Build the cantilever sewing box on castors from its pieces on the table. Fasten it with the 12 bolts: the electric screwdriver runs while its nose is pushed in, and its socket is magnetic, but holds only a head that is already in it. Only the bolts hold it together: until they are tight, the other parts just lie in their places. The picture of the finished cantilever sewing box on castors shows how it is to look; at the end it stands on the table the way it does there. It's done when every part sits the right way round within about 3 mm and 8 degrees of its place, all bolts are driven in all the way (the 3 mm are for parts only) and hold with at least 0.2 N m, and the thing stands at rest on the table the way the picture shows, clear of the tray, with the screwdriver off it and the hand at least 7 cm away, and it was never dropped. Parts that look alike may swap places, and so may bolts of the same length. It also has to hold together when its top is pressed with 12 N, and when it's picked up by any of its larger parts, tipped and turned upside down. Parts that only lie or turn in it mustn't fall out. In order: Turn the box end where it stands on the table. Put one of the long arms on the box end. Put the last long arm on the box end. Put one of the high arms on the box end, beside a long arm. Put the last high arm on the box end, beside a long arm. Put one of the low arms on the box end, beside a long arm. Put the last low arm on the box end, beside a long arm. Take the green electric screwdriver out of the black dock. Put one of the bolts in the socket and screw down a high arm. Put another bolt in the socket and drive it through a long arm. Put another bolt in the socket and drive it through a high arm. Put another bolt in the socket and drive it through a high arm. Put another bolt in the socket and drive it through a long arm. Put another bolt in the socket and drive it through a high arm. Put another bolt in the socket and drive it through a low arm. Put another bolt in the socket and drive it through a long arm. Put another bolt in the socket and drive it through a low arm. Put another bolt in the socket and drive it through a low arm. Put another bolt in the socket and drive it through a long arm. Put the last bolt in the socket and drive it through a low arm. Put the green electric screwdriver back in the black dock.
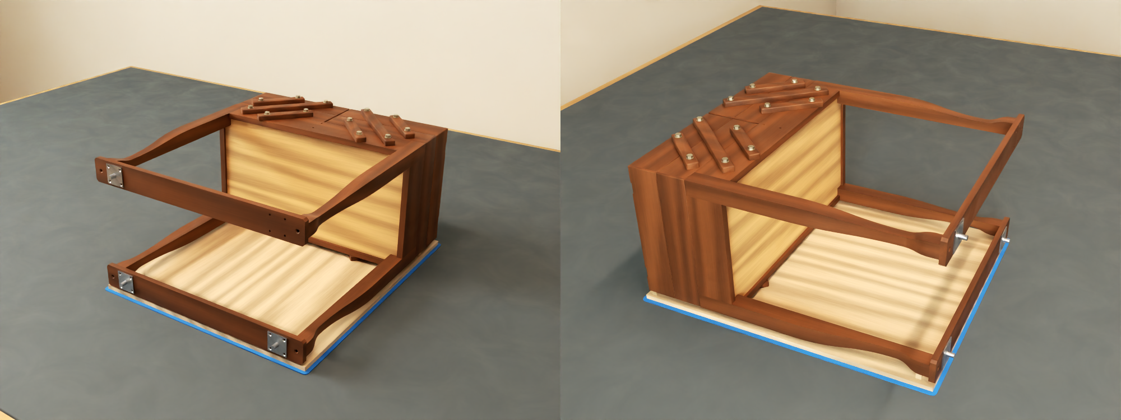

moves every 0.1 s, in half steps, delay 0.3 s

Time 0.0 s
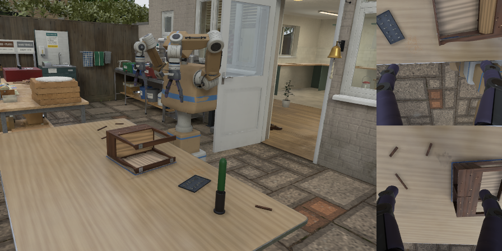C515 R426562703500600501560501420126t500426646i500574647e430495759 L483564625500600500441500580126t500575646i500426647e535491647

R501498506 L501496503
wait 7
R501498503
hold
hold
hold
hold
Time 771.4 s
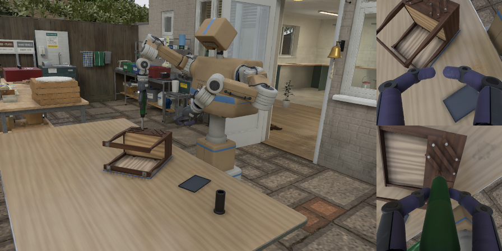C515 R438583647499600499516501599023t500480645i500520646e444497700 L496588579459570558589518542010t500514630i500487630e579544538

hold
hold
hold
hold
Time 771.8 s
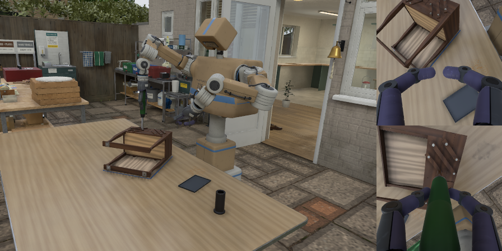C515 R438583647499600499516501599023t500480645i500520646e444497700 L496588579459570558589518542010t500514630i500487630e579544538

hold
R502512504
R502528504
R499530504
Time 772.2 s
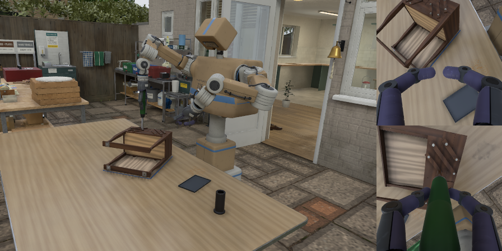C515 R438583647499600499516501599023t500480645i500520646e444497700 L496588579459570558589518542010t500514630i500487630e579544538

hold
hold
hold
hold
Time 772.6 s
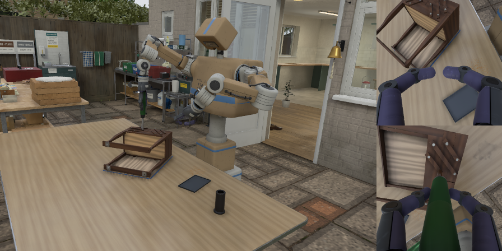C515 R439584646499600498516502599023t500481645i500520646e443498700 L496588579458570558589518542010t500514630i500487630e578544538

hold
hold
Re490522493
hold
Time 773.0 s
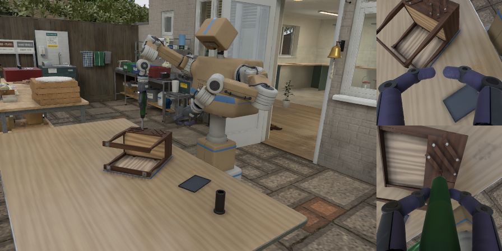C515 R438584646499600498516502599023t500481645i500520646e443498700 L496588579459570558589518542010t500514630i500487630e578544538

R501522506
R501520506
hold
hold
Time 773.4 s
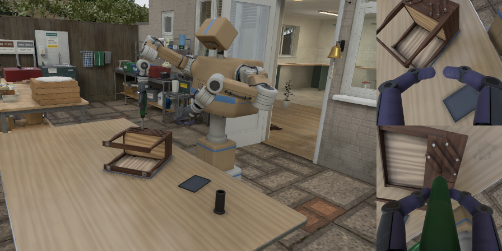C515 R438585646499600499516502599023t500481645i500520646e443499700 L496588579459570558589518542010t500514630i500487630e578544538

hold
hold
hold
hold
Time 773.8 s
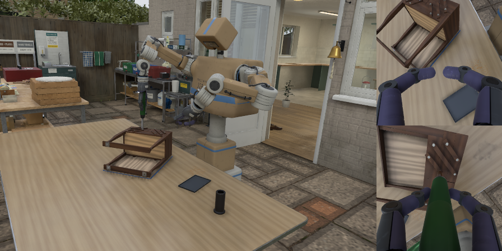C515 R438585646499600499516502599023t500481645i500520646e443499700 L496588579459570558589518542010t500514630i500487630e578544538

hold
hold
hold
R501520506
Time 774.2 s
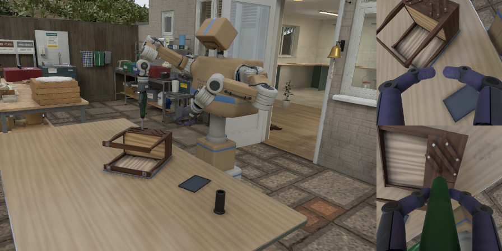C515 R438585646499600499516502599023t500481645i500520646e443499700 L496588579459570558589518542010t500514630i500487630e578544538

hold
hold
hold
hold
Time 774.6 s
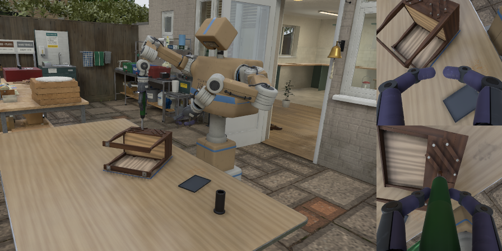C515 R438585646499600499516502599023t500481645i500520646e443499700 L496588579459570558589518542010t500514630i500487630e578544538

hold
hold
hold
hold
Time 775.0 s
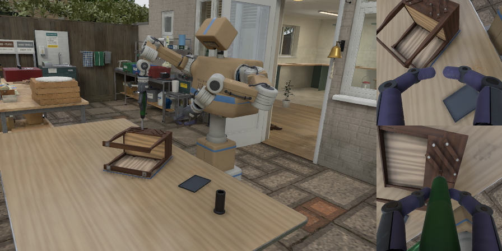C515 R438585646499600499516502599023t500481645i500520646e443499700 L496588579459570558589518542010t500514630i500487630e578544538

hold
hold
hold
hold
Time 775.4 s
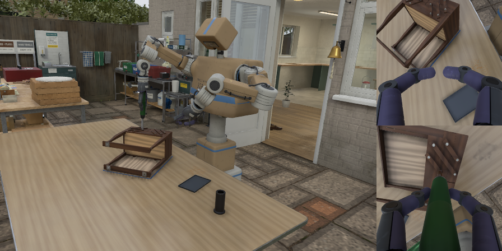C515 R438585646499600499516502599023t500481645i500520646e443499700 L496588579459570558589518542010t500514630i500487630e578544538

hold
hold
hold
hold
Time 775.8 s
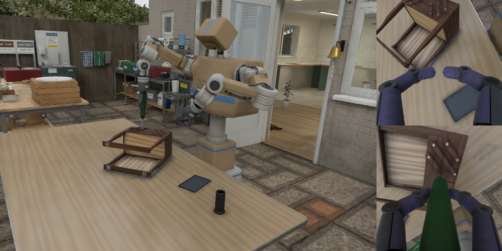C515 R438585646499600499516502599023t500481645i500520646e443499700 L496588579459570558589518542010t500514630i500487630e578544538

hold
hold
hold
hold
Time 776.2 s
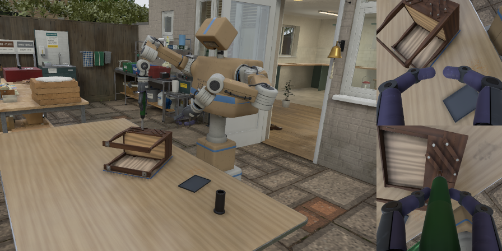C515 R438585646499600499516502599023t500481645i500520646e443499700 L496588579459570558589518542010t500514630i500487630e578544538

hold
hold
hold
hold
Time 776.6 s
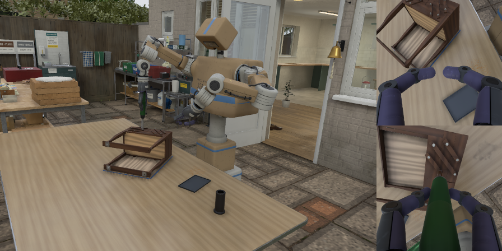C515 R438585646499600499516502599023t500481645i500520646e443499700 L496588579459570558589518542010t500514630i500487630e578544538

hold
hold
hold
hold
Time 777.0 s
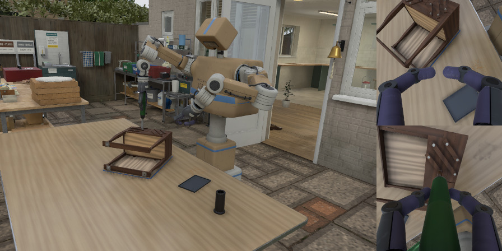C515 R438585646499600499516502599023t500481645i500520646e443499700 L496588579459570558589518542010t500514630i500487630e578544538

hold
hold
hold
hold
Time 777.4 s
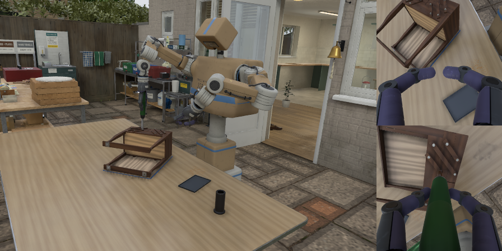C515 R438585646499600499516502599023t500481645i500520646e443499700 L496588579459570558589518542010t500514630i500487630e578544538

hold
hold
hold
hold
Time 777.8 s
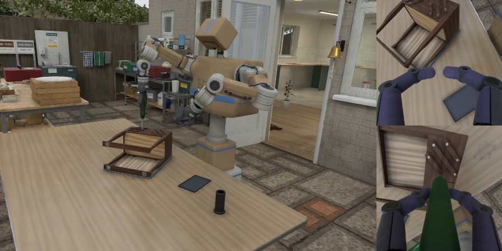C515 R438585646499600499516502599023t500481645i500520646e443499700 L496588579459570558589518542010t500514630i500487630e578544538

hold
hold
hold
hold
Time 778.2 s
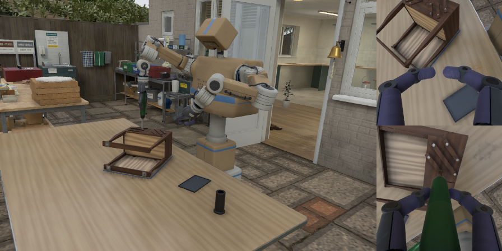C515 R438585646499600499516502599023t500481645i500520646e443499700 L496588579459570558589518542010t500514630i500487630e578544538

hold
hold
hold
hold
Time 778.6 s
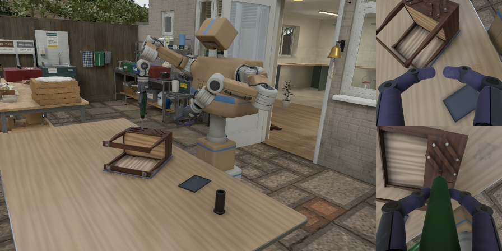C515 R438585646499600499516502599023t500481645i500520646e443499700 L496588579459570558589518542010t500514630i500487630e578544538

hold
hold
hold
hold
